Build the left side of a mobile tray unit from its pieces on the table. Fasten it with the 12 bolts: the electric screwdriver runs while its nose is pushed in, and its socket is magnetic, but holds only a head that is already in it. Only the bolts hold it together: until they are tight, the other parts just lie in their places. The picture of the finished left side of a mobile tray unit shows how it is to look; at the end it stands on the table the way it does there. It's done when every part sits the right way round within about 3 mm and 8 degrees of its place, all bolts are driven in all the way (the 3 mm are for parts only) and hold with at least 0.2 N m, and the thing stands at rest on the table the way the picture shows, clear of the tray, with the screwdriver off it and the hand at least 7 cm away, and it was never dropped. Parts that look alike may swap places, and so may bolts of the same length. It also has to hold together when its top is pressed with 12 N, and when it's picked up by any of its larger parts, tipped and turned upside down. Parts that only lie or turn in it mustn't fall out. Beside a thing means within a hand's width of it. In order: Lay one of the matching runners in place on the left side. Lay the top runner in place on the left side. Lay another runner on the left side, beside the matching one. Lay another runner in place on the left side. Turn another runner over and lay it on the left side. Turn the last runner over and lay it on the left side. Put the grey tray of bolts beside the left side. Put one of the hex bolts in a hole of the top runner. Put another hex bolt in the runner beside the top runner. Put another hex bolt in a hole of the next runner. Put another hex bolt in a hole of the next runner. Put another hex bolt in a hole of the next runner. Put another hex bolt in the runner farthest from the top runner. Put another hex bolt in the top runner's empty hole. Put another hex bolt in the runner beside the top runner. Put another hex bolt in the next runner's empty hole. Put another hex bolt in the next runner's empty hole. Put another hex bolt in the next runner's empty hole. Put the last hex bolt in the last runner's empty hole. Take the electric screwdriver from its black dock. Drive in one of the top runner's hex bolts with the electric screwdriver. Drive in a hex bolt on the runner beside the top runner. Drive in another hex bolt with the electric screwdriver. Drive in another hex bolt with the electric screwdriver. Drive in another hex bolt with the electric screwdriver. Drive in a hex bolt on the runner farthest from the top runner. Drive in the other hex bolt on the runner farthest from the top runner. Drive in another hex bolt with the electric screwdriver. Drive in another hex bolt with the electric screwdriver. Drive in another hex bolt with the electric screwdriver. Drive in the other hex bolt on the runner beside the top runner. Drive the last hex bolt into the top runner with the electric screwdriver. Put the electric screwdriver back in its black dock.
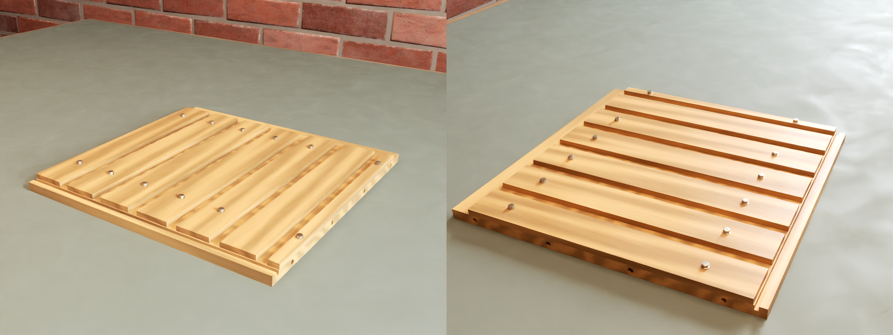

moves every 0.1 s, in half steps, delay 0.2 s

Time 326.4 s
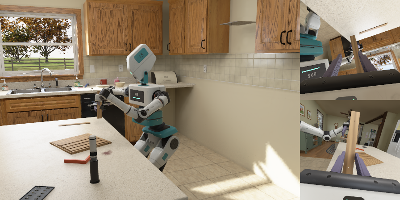C510 R393611801526499403403499474037e402588932 L411592762484550585402485490061e483600715

L554506449453524516500e544420465
L554512449453524516500e551430470
L554512449453524516500e558432475
L552514448453522516500e564434478
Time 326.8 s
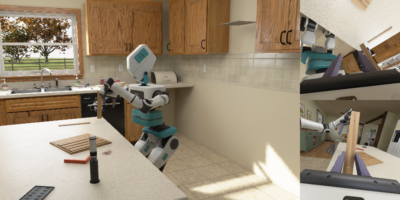C510 R392611801526499403403499474037e402588932 L423593751490576564405473516061e493583707

L550516446453522516500e565442484
L550512446453524516500e567444488
L550514446453524514500
L550516444453522516500
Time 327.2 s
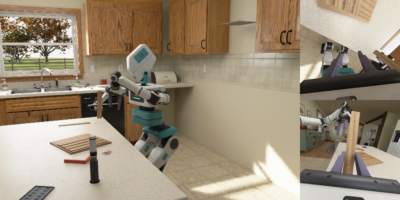C510 R393611801526499403403499474037e402588932 L435596739488593535414472543061e508570703

L550520444453522516500
L548524446453522516500
L546532448455522515500
L544538449457522513500
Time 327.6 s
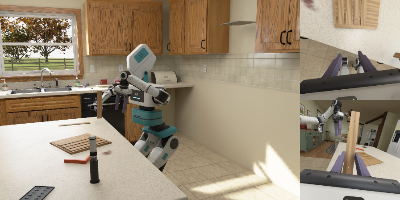C510 R393611801526499403403499474037e402587932 L446600726479598503426482565061e522570701

L541538453459520513500
L530530466469516510500
L522518479481510506500
L511508491490504503500
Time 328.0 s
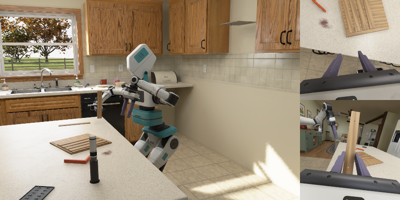C510 R393611801526499403403499474037e402587932 L454608717468592478438497579061e539575701

L502502498
hold
hold
hold
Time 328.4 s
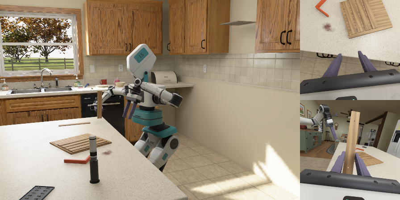C510 R393611801526499403403499474037e402587932 L456609715466591475440499580061e542576702

hold
R493498493502502500500
R484494482504504498500
R470490465508506497500
R456484447514512496500
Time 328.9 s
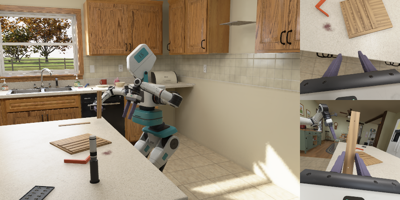C510 R391611799525500403403500475037e401589931 L456609715466591475440499580061e541576702

R444480434518514496500
R439478429518516496500
R439482427519518494500
R443484424519520494500
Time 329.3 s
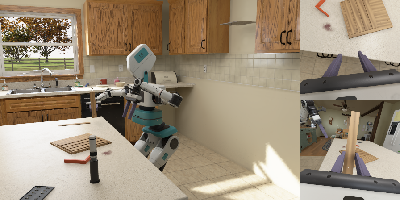C510 R380607785516511402401505484037e394594922 L456609715466591475440499580061e541576702

R447490424521520493500
R455500425523522493500e457428424
R461508426525522493500 Le504494502
R470518429527524493500e475386408
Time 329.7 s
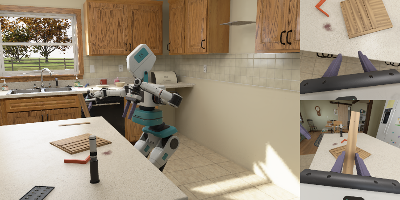C510 R368605768503527404401512500037e383585906 L456609715466591475440500580061e542575702

R472526431531526492500
R468524429535528492500
R467530425537532492500 L502500500
R466534419537534492500
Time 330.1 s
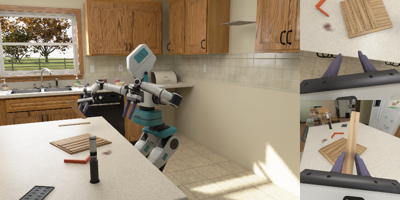C510 R362609752489548413403516521037e380561883 L456609715466591475440499580061e542575702

R470532419537534492500
R485540425537532490500e541486350
R500548434535530490500
R522560447533530492500
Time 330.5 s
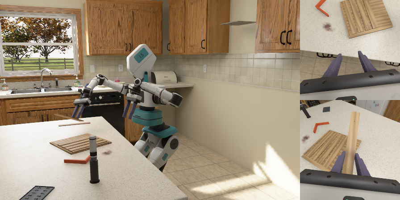C510 R357616734475571434413514547037e387552851 L456609715466591475440500580061e542575702

R540572461533528492500
R549574472529524493500
R550572480525520493500
R539562487518514496500e537552441
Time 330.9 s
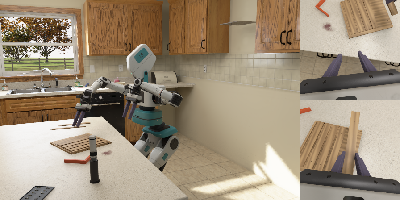C510 R364630724470586460426505567037e399559824 L456609715466591475440500580061e542575702

R525550493512510497500
R512534499
R504520502
hold
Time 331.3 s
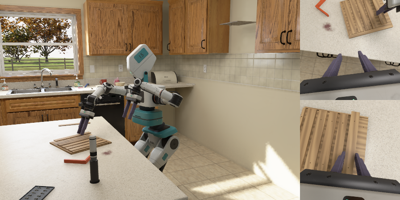C510 R370641723469591471431500573037e406568815 L456609715466591475440499580061e542575702

R500502500
hold
hold
hold
hold
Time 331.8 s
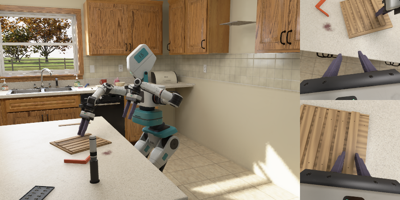C510 R370642723470591471431500573037e405568815 L456609715466591475440499580061e542575702

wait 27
R500502500
R502504500
R502506502
R502506502
R500506500
R500508500
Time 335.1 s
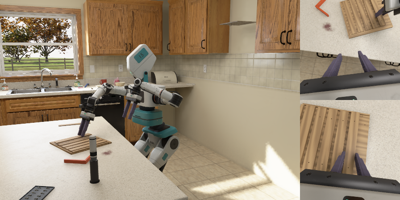C510 R371644723470591471431500572037e405568815 L456609715466591475440499580061e542575702

R500508500
R500506500
R500506500
R500506500500500500500
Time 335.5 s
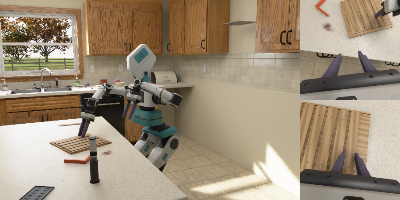C510 R371645723469590470431500572037e405569815 L456609715466591475440499580061e542575702

hold
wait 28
R500506500500500500514
R500506500500500500503
hold
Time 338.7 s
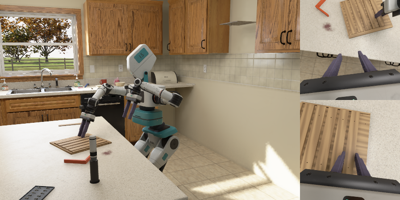C510 R371645723469590470431500573037e405569815 L456609715466591475440499580061e542575702

hold
hold
hold
hold
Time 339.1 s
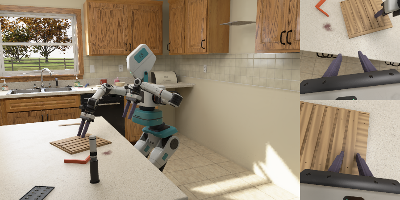C510 R371646723469590471431500572040e405569815 L456609715466591475440499580061e542575702

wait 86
R502502502
R502502504
R509500507
R514498513
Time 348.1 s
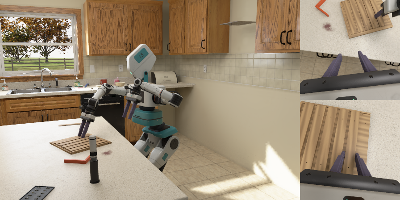C510 R371646723469590470431500572040e405568816 L456609715466591475440499580061e542575702

R520494520
R525490525
R527480527
R525464527500498498500
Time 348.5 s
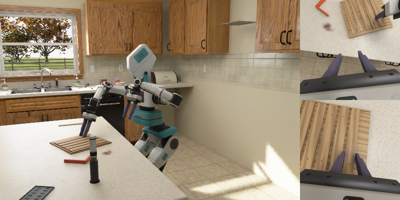C510 R374645727469590470431500573040e403562819 L456609715466591475440499580061e542575702

R521442526497496494500
R513422527493492489500
R505410528488488485500
R499406528486484482500
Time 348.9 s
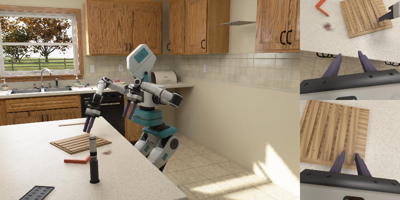C510 R380635732472590468430503571040e399552829 L456609715466591475440499580061e542575702

R497404527483480478500
R495402527481480478500
R493404529481482478500
R494402531477482478500
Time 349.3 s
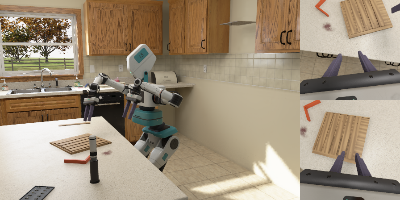C510 R380613738489588454423522560040e390549847 L456609715466591475440499580061e542575702

R492402533474486481500
R490402533470490485500
R490402533468492486500
R486404536466492486500e486516570
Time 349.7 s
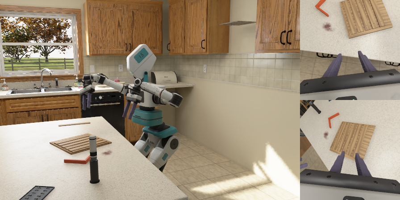C510 R378591746508578438421543544040e384551863 L456609715466591475440499580061e542575702

R483416540462496488508
R481432545459502491500
R476456551457510495519
R473476558455518497500
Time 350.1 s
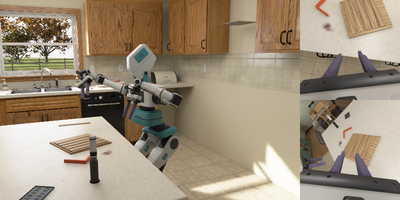C510 R375571754516556419425560527041e381557881 L456609715466591475440499580061e542575702

R467486562458528501503
R464490567462536504500
R469492560472534505500
R476496549484530504500e535490560
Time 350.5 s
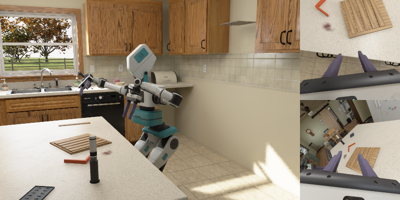C510 R368566768500527404428567519062e385567906 L456609715466591475440499580061e542575702

R478500539492526503500
R480500539494526503500
R472504552500534504500
R464502567506544503500
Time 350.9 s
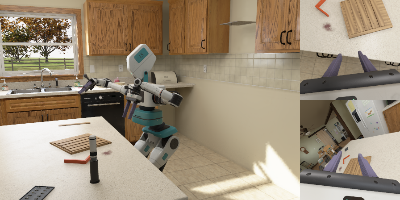C510 R362565778477515404431567527062e392567918 L456609715466591475440499580061e542575702

R458502575512550503500
R458504575522548499500
R462512575530542497500e506474499
R468524572535536492500
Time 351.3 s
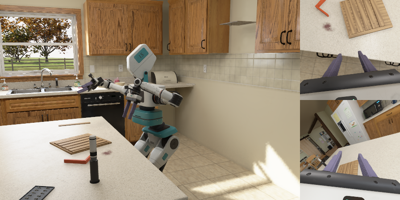C510 R355566793447520418443563552062e395569922 L456609715466591475440499580061e542575702

R474544568539528489500
R479568561539520487500
R482588554538514483500
R486600550536510484500
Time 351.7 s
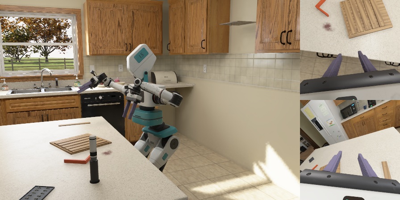C510 R349573809432543441462548579062e395565921 L456609715466591475440499580061e542575702

R487602548534506484500e498504498
R489602546532504482500
R491600543530500482500
R491602543530496480500
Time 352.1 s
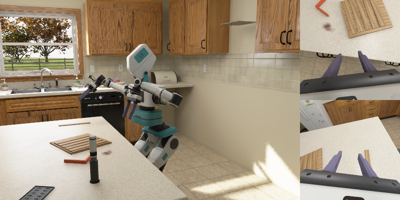C510 R346595820435565460472529591062e394567921 L456609715466591475440499580061e542575702

R491600541528494479500
R492600539526492479500e496508496
R492598537526492481500
R494590535524492483500
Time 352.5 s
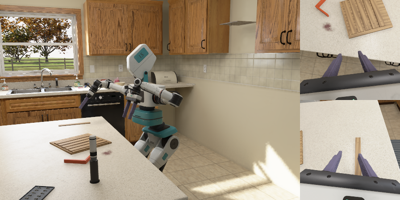C510 R344618830448581474472513595062e393570921 L456609715466591475440499580061e542575702

R495572527518494486500
R498548518513496490500
R501524510
R500506504502500498500
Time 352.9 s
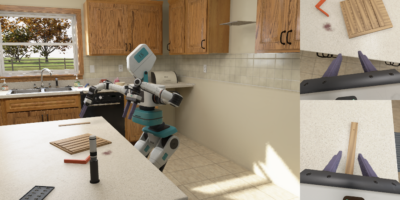C510 R342636837459590485467501595062e391571918 L456609715466591475440499580061e542575702

hold
R500498498
hold
hold
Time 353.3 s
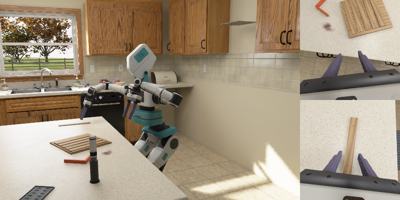C510 R343638837461591486467500594062e391571918 L456609715466591475440499580061e542575702

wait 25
R500506500
R500514500
R498526500
R498536498500500502500
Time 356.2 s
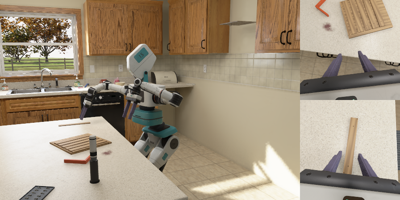C510 R343639837461591486467500594062e391572918 L456609715466591475440499580061e542575702

R498536498
R500530500e500518502
R500520502 Le498500500
R500514500e500508504
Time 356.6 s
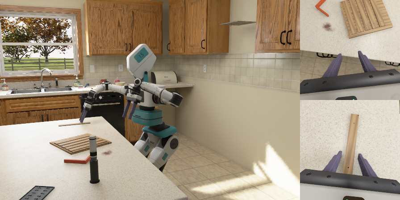C510 R342646837460591487467499594062e390574917 L456609715466591475440499580061e542576702

R500508500
R500506502
hold
hold
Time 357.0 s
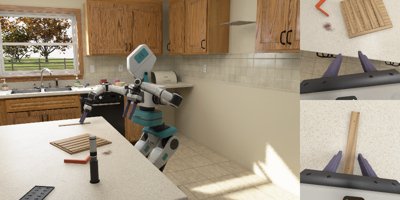C510 R342648837460591486467500594062e390575918 L456609715466591475440499580061e542576702

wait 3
R500506500500500500460
R500506500500500500460
R500506502500500498460
hold
R500506498500500500460
